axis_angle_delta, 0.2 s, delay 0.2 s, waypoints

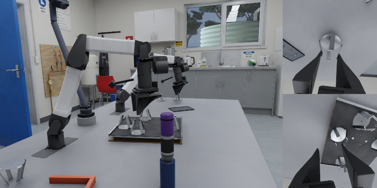R 361 -166 138, 2 4 -100, -58 81 3, 60. L 381 635 79, 25 -2 -97, 14 99 2, 43. Camera 672 -941 344, -34 93 -16, 94 34 -3

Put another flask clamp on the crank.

right position: 4.0 -8.1 -1.0; rotation: 0.09 -0.08 -0.99 11.2; gripper: 5.9
left position: -0.3 -0.3 1.2; gripper: 3.3
